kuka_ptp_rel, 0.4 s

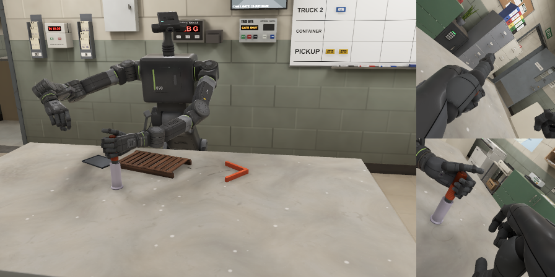R joints 76 41 -51 59 100 -61 -41, 670 -258 206, 17 27 -95, 66 69 32, 28, tips 16 17 107, 16 77 107, 7 43 74, -10 41 66, -21 39 60. L joints 64 -1 -47 35 139 -25 -12, 718 -102 193, 5 -100 1, -100 -5 -1, 0, tips 66 -94 79, 22 -50 79, 5 -45 76, -12 -45 77, -31 -57 81. Torso joints 250. Base. Camera 1935 513 618, -94 -15 -31, -15 99 -1

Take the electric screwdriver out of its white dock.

R: PTP_REL {A1 -1.59, A2 -2.10, A3 1.10, A4 -2.55, A5 3.71, A6 -6.79, A7 -12.46}
R: GRIP(12.3)
R: SET_thumb({thumb_x 1.3, thumb_y 13.0, thumb_z -3.0})
R: SET_index({index_x 2.1, index_y -11.1, index_z -3.0})
R: SET_middle({middle_x 0.0, middle_y -0.1, middle_z -2.2})
R: SET_ring({ring_x 0.0, ring_y 0.0, ring_z -3.1})
R: SET_little({little_x 0.6, little_y -0.8, little_z -2.5})
L: PTP_REL {A1 5.68, A2 5.08, A3 -9.45, A4 9.42, A5 -3.52, A6 6.71, A7 16.44}
L: SET_index({index_x -0.1, index_y 0.8, index_z -1.3})
L: SET_middle({middle_x 0.0, middle_y 1.2, middle_z -0.9})
L: SET_ring({ring_x 0.1, ring_y 1.5, ring_z -1.2})
L: SET_little({little_x 1.0, little_y 1.1, little_z -1.3})
SET_base({forward -0.1, left 0.2, turn_left 0.05})
